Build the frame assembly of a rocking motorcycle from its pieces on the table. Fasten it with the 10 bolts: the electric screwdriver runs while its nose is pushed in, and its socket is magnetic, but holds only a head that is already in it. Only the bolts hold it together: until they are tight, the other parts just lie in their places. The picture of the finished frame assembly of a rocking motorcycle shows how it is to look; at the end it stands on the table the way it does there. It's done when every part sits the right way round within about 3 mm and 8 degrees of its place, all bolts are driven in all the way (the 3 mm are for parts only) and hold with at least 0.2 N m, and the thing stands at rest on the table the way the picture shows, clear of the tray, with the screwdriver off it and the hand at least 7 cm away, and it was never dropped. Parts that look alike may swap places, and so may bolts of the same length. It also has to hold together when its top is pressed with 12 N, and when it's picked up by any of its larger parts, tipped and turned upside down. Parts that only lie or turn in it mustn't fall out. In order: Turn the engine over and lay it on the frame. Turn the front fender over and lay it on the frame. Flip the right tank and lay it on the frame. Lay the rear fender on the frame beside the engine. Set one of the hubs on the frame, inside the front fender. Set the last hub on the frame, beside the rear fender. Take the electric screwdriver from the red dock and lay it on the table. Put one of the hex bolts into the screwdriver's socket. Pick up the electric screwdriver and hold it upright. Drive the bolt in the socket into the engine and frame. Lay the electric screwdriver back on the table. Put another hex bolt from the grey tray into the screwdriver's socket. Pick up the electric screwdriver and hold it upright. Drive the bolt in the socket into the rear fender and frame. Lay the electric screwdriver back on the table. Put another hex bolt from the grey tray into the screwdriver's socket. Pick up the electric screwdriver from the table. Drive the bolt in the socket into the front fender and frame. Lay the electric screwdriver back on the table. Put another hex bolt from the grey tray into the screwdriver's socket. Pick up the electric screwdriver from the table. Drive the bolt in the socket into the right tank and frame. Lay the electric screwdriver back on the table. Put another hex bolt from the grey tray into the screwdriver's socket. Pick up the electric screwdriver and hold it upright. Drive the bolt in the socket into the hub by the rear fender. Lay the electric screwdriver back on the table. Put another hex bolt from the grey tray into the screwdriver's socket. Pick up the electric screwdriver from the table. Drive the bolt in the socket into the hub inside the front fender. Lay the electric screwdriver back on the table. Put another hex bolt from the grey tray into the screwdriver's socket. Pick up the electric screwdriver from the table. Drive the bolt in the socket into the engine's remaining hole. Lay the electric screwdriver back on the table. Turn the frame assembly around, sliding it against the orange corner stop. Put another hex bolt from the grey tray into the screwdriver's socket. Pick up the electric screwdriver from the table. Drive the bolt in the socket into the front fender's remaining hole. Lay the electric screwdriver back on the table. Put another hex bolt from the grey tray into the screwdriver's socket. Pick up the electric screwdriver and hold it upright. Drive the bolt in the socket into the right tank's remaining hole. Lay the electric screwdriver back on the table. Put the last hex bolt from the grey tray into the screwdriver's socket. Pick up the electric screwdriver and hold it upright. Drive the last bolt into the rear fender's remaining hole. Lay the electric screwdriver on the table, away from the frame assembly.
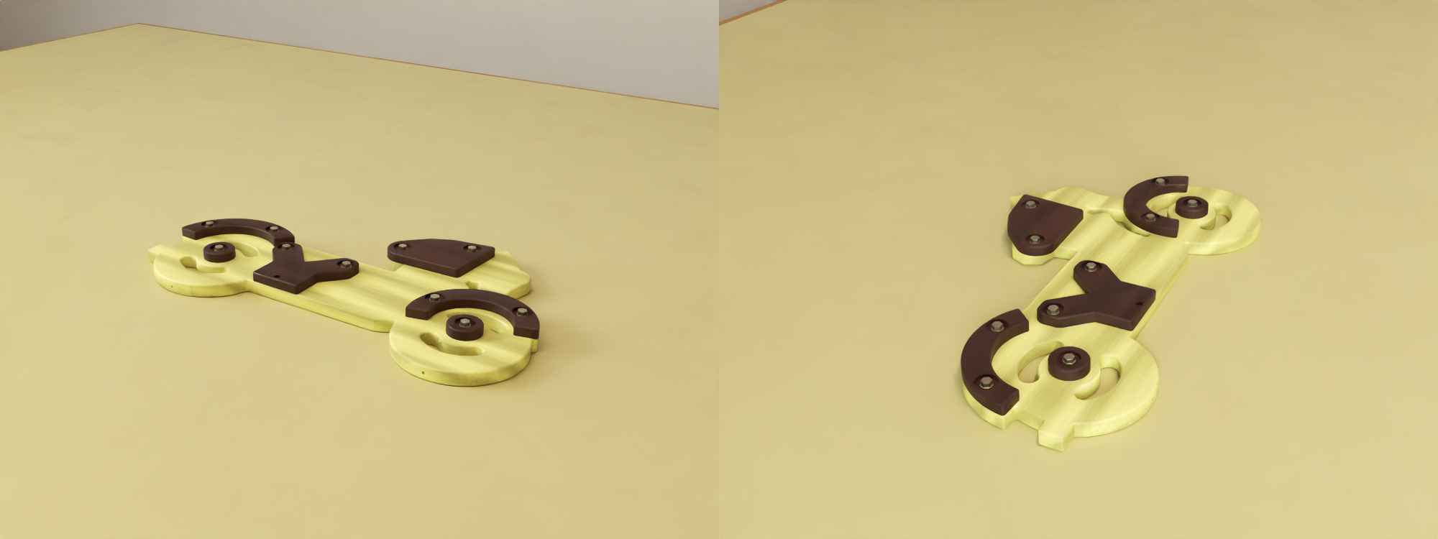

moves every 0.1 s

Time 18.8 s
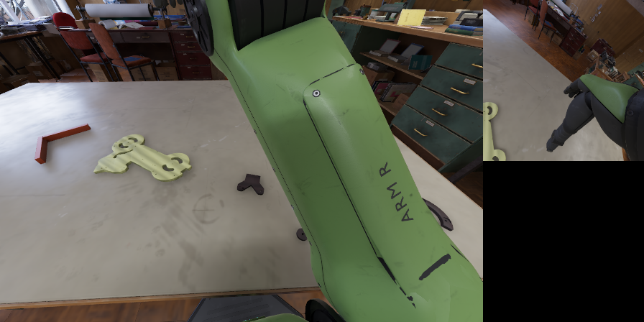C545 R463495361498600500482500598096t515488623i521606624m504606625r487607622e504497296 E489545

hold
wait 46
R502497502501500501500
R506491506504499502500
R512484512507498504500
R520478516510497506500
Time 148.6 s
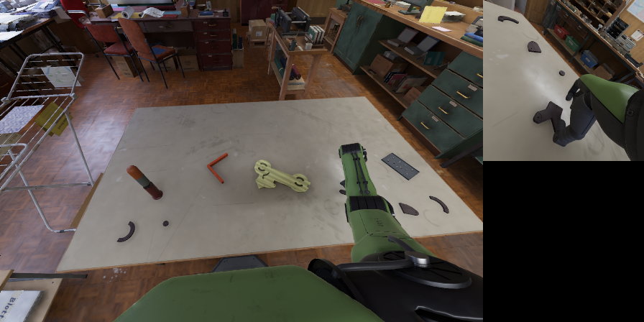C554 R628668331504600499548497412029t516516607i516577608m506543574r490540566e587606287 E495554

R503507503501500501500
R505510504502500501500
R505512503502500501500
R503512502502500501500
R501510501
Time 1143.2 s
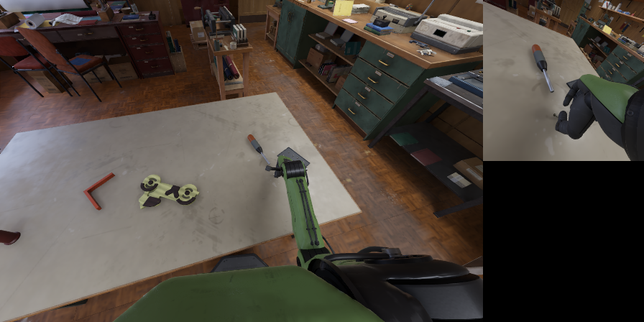C554 R545662356486599506529498596005t518533606i518561607m507544574r490540566e556631258 E495554

R509505497t500504499i500497499
R504509499499501500500m500500497r500500497
R501508499t500498501i500501501m499500502r500500503
R500503500
hold
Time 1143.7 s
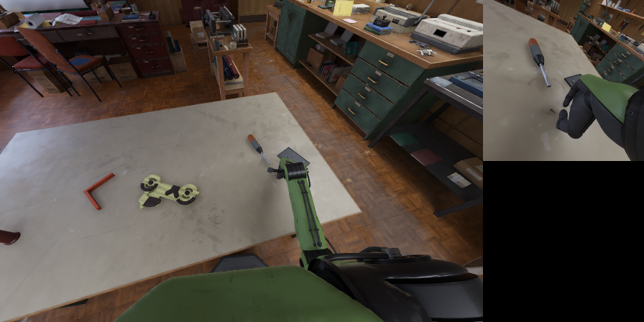C554 R548665355487599505530499595002t518535605i518559607m506544572r490540564e557631257 E495554

Rm500500501
hold
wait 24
R498502500
R493508502500499501500
R490513503500498502500
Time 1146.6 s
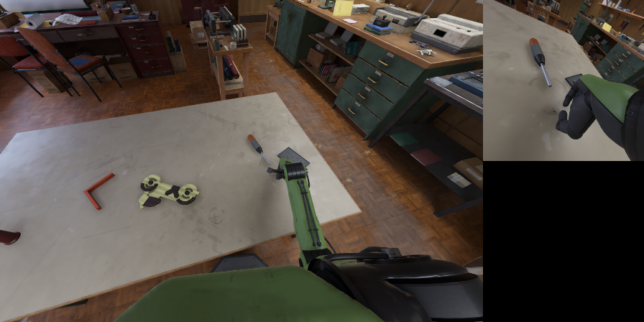C554 R547666355486599505529499596004t518534606i518560608m506544574r490540566e556631257 E495554

R492516503
R496514502
R498510500
R499505500
R499503499
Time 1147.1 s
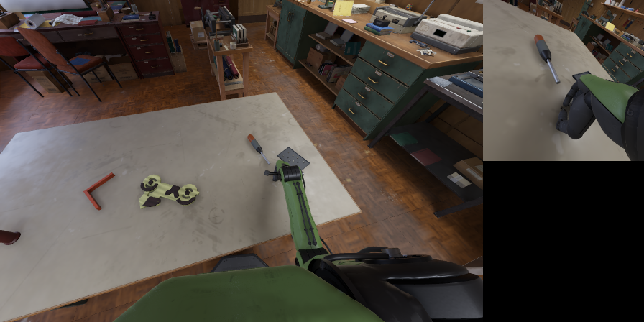C554 R544672356485599505528500596004t518534606i518560608m506544574r490540566e554631257 E495554

R499503499499500500500
Ri499501501
Ri499500500
Rt500502499i500498499m500500499r500500499
Rt501505498i501495498m500500497r500500497
Rt501506498
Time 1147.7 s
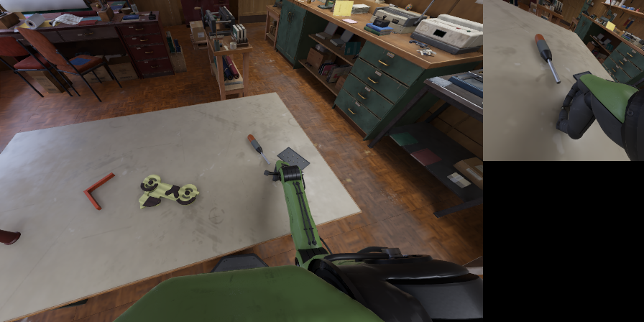C554 R544672356485599504528500596001t518535605i519558606m506544573r490540565e554631258 E495554

Ri501496499m500500497r500500497
R500501500t500503500m500500497r500500497
Ri500498500m500500497r500500497
Rt500502500i500498500m500500497r500500497
Rt500502500i500497500m500500497r500500497
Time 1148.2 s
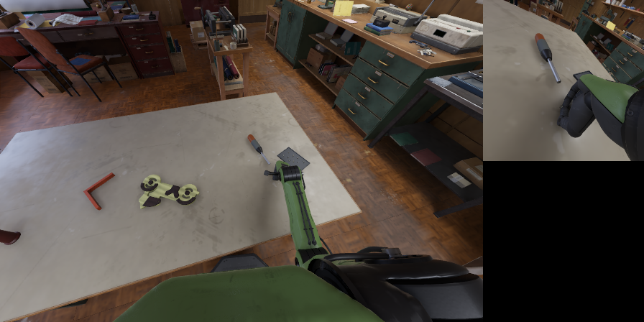C554 R544672356485599504528500596000t518540604i519554605m506544568r490540560e554631258 E495554

Rt500503500m500500497
Rt500503499i500497499m500500497r500501498
Rt500504499i501497499m500501498r500501498
Ri501496499m500501498
Rr500501499
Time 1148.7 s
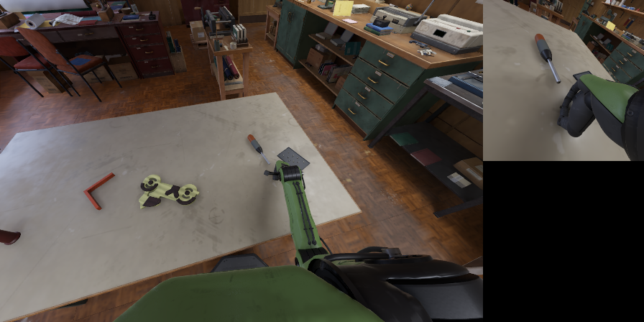C554 R544672356485599504528500596000t518541605i520554606m506544563r490541557e554631258 E495554

hold
R500500500r500502499
R500496499
R500490499t500503499i500497499
R500482500501500500500
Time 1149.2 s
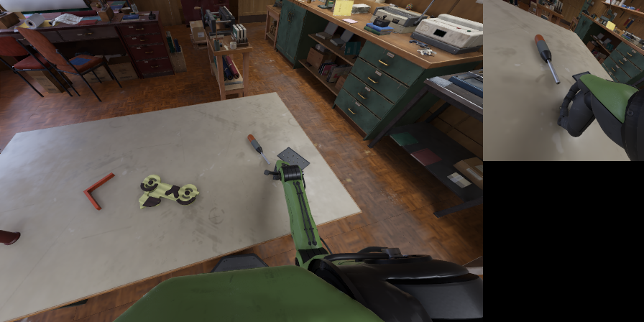C554 R544670355485599504528501596000t518541605i519554607m506545563r490543556e554631257 E495554

R500477500502500499500
R500477500503499499500
R500481500504499499500r500500501
R500489500m500500501
hold
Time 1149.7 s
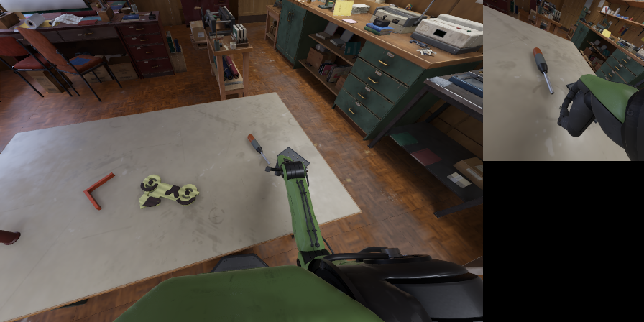C554 R544660356486599509527495596000t518541605i519554607m506545563r490543556e555631257 E495554

hold
R500500501r500499500
hold
hold
hold
hold
hold
Rr500500501
Rm500500501
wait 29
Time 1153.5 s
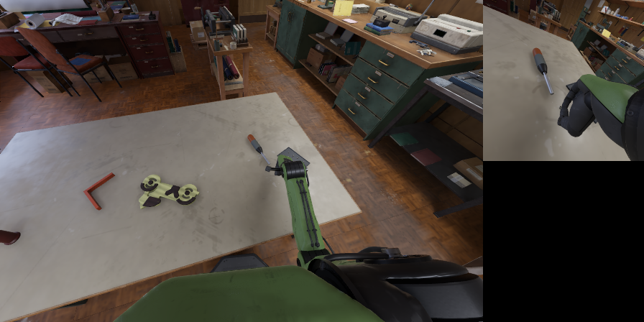C554 R544660356486599509527495596000t518541605i519554607m506544564r490542557e555631257 E495554

Rt501503499
hold
hold
hold
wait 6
Ri501496498
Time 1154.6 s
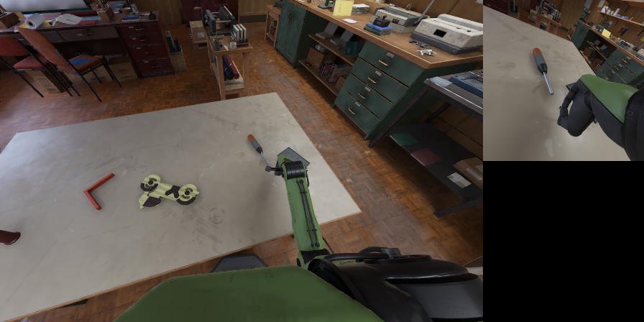C554 R544660356486599509527495596000t518541606i519554607m506544564r490542557e555631257 E495554

Rt500502499
hold
hold
hold
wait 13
R500500501499503502500
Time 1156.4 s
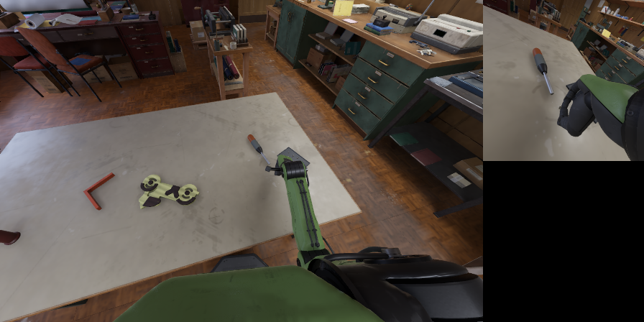C554 R544660356486599509527496596000t518541606i520553607m506545564r490542557e555631257 E495554

R499500502498506504500
R499500504496509506500
R499501505494511507500
R499501506493513508500
R498503506493514509500
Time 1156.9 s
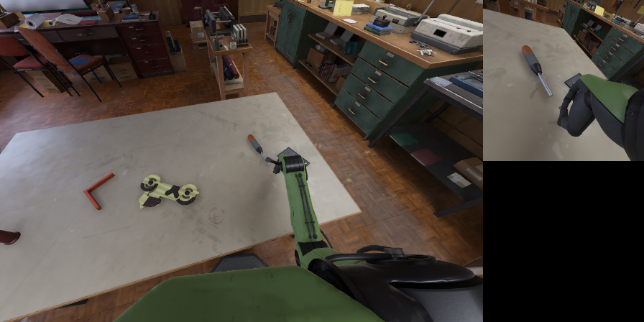C554 R543661358474597503545509589000t518541606i520553607m506545564r490542557e554630262 E495554

R498502506493515508500
R498502505492515508500
R499502506492515507500
R499503506492515507500
R498503505492515506500
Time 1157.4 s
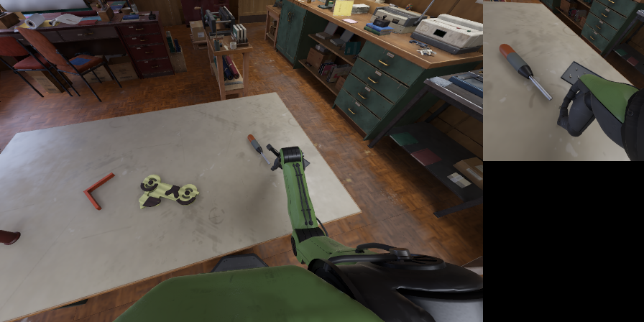C554 R542662361462593499563526573000t518541606i520553607m506545564r490542557e553628271 E495554

R498503504492515506500
R499503504492515505500
R499505504492515505500
R499507504492514504500
R499508503493513504500
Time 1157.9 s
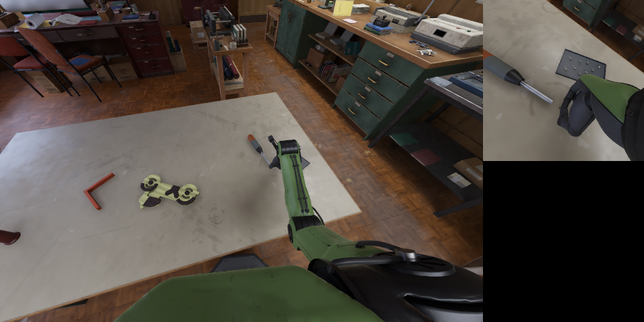C554 R541665363452588497577543547000t518540606i520553607m506545564r490542557e551624278 E495554

R498508505495510503500
R496507508497506502500
R497505507498503501500
hold
R500500500
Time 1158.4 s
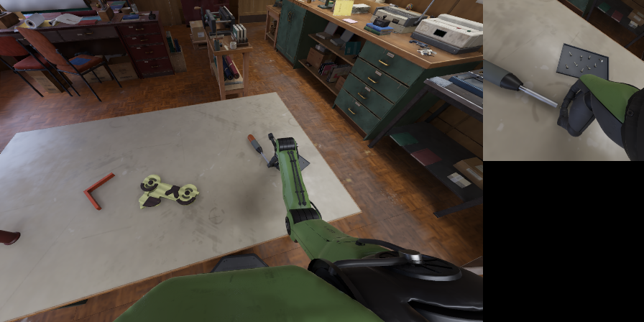C554 R540667366449586497579548538000t518540606i520553607m506545564r490542557e549622283 E495554

hold
hold
hold
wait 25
Rt501503499
hold
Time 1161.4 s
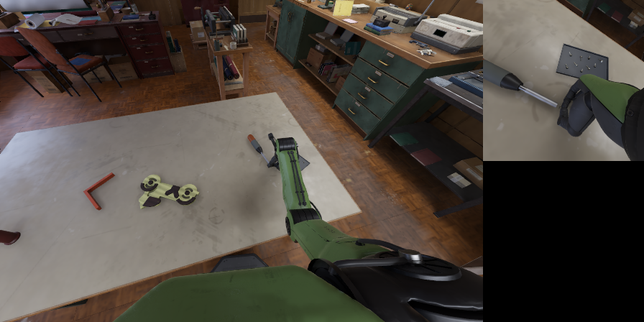C554 R540667366449586497579547539000t518540606i520553607m506545564r490542557e549622283 E495554

hold
hold
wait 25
R499500501500500500500
R499500502
R499500504
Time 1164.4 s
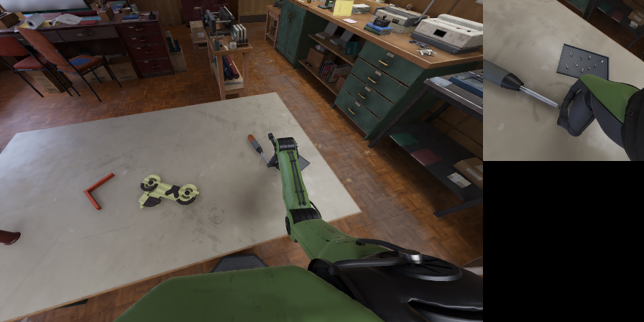C554 R539667366449586497579548539000t519541606i520553607m506545564r490542557e549622283 E495554

hold
R499500503
R499500503
R499499504500500500500
R499499503
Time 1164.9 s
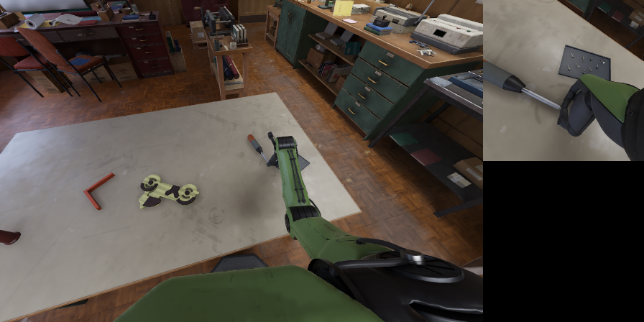C554 R539667368449586497579548539000t518541606i520553608m506545564r490542557e549621285 E495554

R498500503
hold
hold
hold
hold
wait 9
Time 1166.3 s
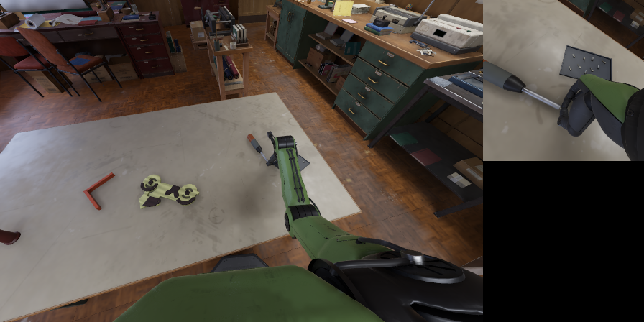C554 R539667368449586497579548539000t518541606i520553608m506545564r490542557e548621286 E495554

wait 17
Ri500497498
hold
hold
hold
hold
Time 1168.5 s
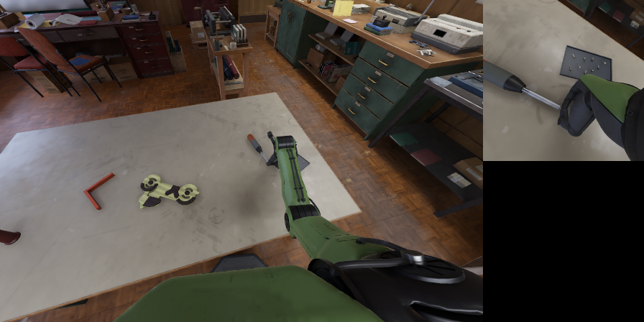C554 R539667368449586497579548539000t518541606i519553608m506545564r490542557e548621286 E495554

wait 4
R500500500
R501500499500501500500
R502500497
R502500496499502500500
hold
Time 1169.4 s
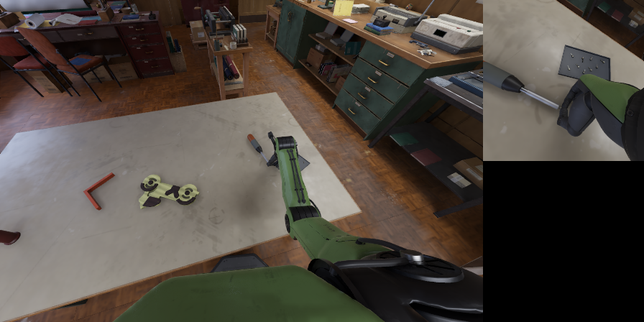C554 R539667367449586498579548537000t519541606i519553608m506545564r490542557e549621285 E495554

hold
hold
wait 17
Rt500503498
hold
hold
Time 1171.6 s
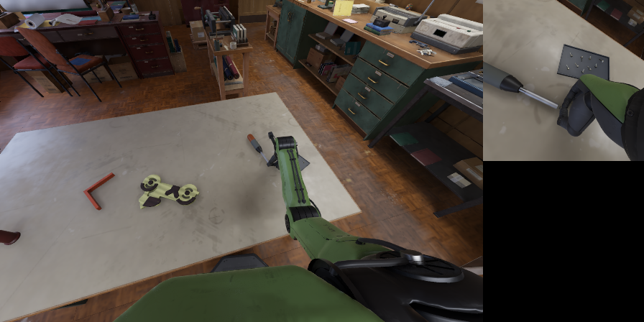C554 R539667367449586498580548537000t519541606i519553607m506545564r490542557e549621285 E495554

hold
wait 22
Rt499503499
hold
Ri501497497
hold
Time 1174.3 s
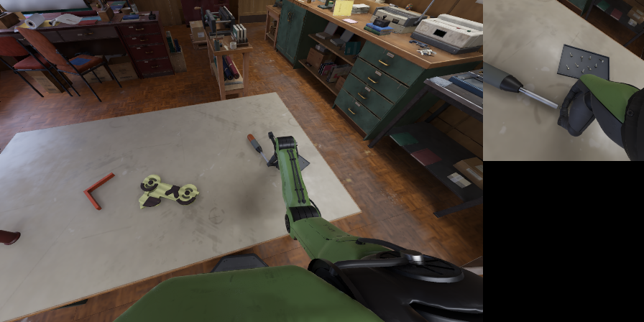C554 R539667367449586498580548537000t518541606i519554607m506545564r490542557e549621285 E495554

hold
hold
Rt500502499
hold
hold
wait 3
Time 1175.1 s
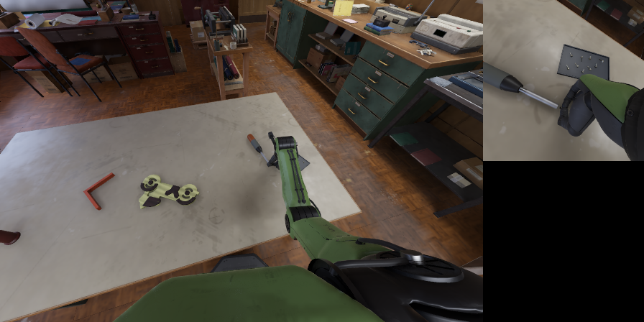C554 R539667367449586498580548537000t518541606i519554607m506545564r490542557e549621285 E495554

hold
Ri500496498
hold
R500500500501499500500
R500500500502498500500
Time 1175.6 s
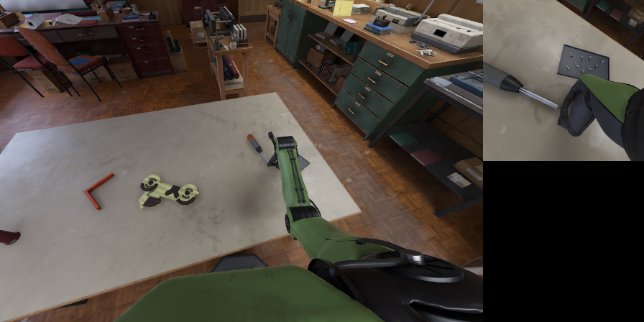C554 R539667367449586498579548537000t518541606i519554607m506545564r490542557e549621284 E495554

R500501500503498500500
R500500500503498500500
R500500501502498500500
R500500501502498500500
R499501501502498500500
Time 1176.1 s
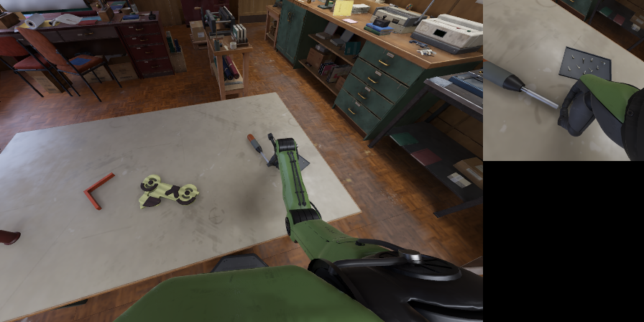C554 R539667367450586500578546542000t518541606i519554607m506545564r490542557e549622283 E495554

R499500500502498500500
R499500500502498500500
R500500500502498500500
R499500502
R499500503
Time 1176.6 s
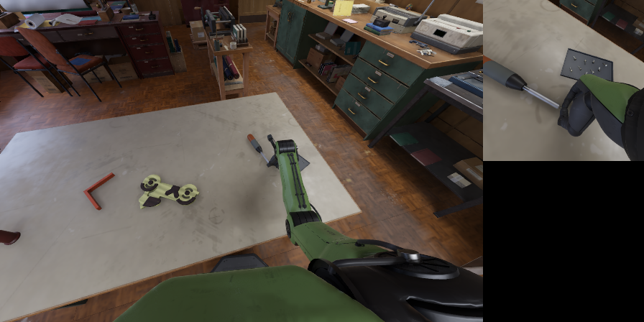C554 R539668368450587501577544546000t518541606i519554607m506545564r490542557e549623282 E495554

R498500503
R498500503
hold
Rt501503498i501497498
hold
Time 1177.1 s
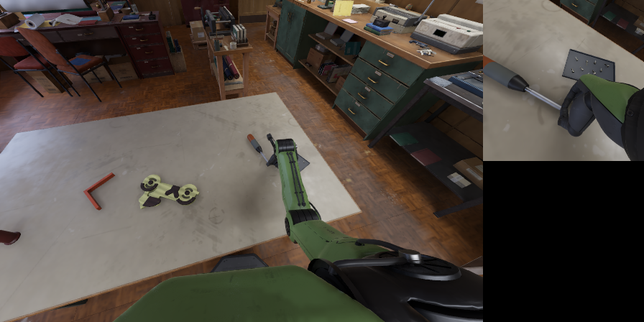C554 R538668369450586501577544546000t518541606i519554607m506545564r490542557e549622283 E495554

hold
hold
hold
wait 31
Rt501502499i500498499
Rt500501500i500499500
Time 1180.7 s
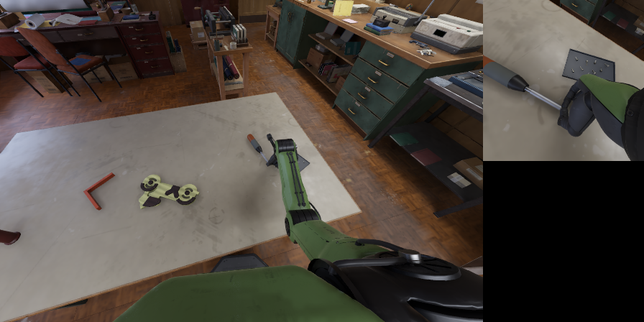C554 R538668369450586501577544546000t518541606i519554607m506545564r490542557e549622283 E495554

R500500500t500499500i500501500
Rt500497500i500503500
Rt500496500i500504500
Rt500494500i499506500m500500501r500500501
Rt500494500i499506500m500499505r500499504
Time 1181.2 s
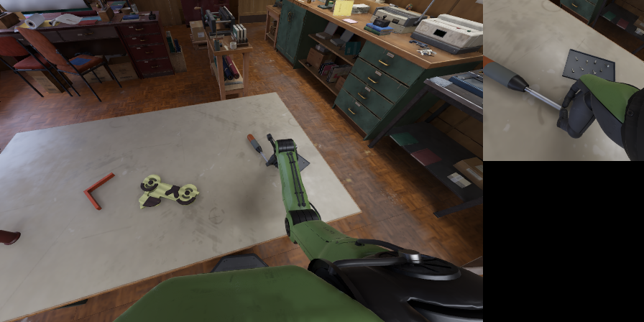C554 R538668369450586501577544546000t518537606i519557607m506545565r490542557e549622282 E495554

Rm500500506r500498506
Rm500500506r500498506
Rm500500505r500499504
R500498500
R500492500r500500501
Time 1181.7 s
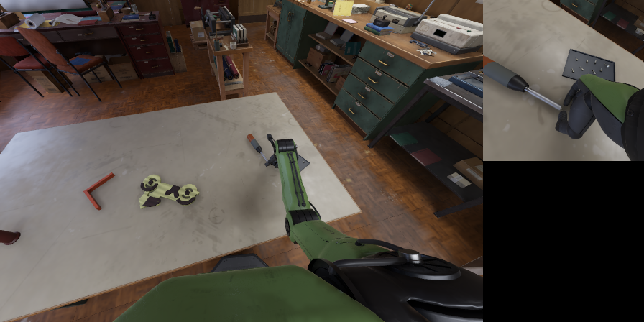C554 R538667369450586501577544546006t518532606i518562607m506544573r490540565e549622282 E495554

R500486500m500500501r500500501
R500478500501500500500
R500474499502499499500
R500473499
R500478499501499499500
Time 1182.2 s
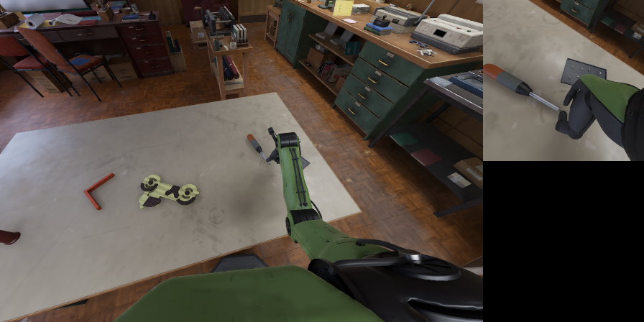C554 R539657368450587502577543547006t518532606i518562607m506544574r490540566e549622283 E495554

R500487500
R499495500
R499499500500500500500
hold
hold
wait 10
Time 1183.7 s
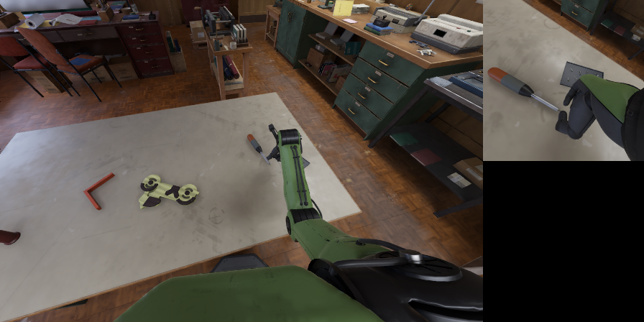C554 R539653368451587503577542548006t518532606i518562607m506544574r490540566e549622283 E495554

hold
hold
hold
hold
hold
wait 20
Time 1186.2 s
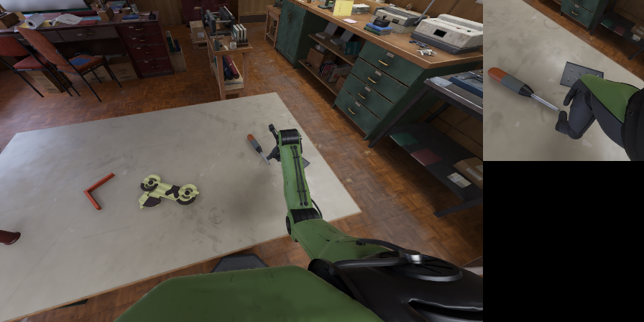C554 R539653368451587503577542548006t518532606i518562607m506544574r490540566e549622283 E495554

hold
hold
hold
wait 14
R500493501
R499484501
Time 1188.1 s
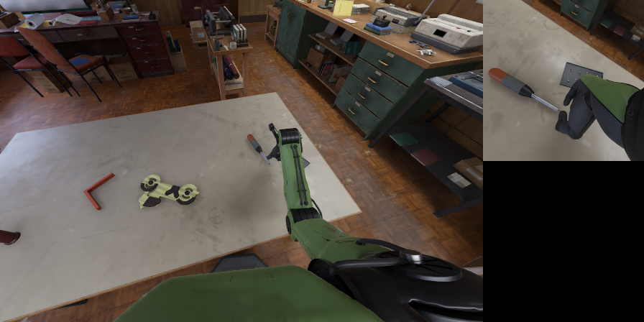C554 R539651369451587503577542548006t518532606i518562607m506544574r490540566e549622284 E495554

R499484501
R500492500
hold
hold
hold
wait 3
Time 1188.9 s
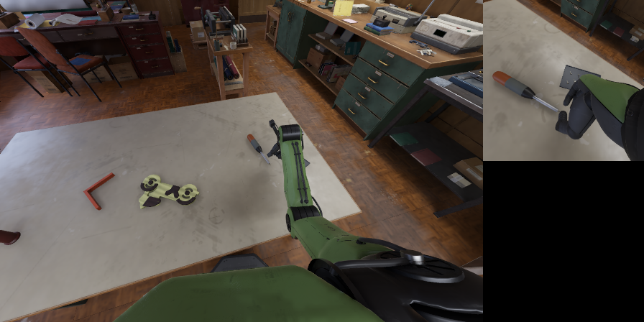C554 R539648369451587503577542548006t518532606i518562607m506544574r490540566e549621285 E495554

Rt500498504i500501503m500500503
Rt500488513i498514515m499501516
Rt500474518i499529518m498519539
Rt498464513i505535512m499552546
Rt499472505i507527502m499555532
